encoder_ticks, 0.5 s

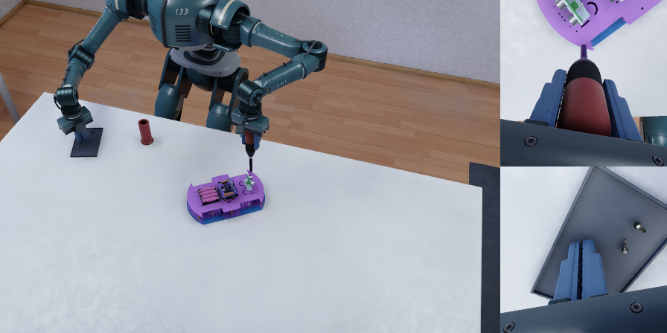R joints 44 23 -43 84 45 -104 146, 506 -170 15, 0 0 -100, -95 33 0, 2. L joints 85 89 -79 107 91 -96 13, 365 464 181, -1 1 -100, -9 -100 -1, 35. Torso joints 346. Base. Camera 1404 1029 1378, -59 -32 -74, -48 88 0
2552,2310,1555,3005,2556,864,3713,2,3013,3057,1145,3267,3085,960,2201,35,346,0,0,2048

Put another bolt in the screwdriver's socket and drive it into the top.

2551,2311,1555,3004,2556,865,3713,0,3010,3058,1145,3265,3083,963,2198,0,346,0,0,2048
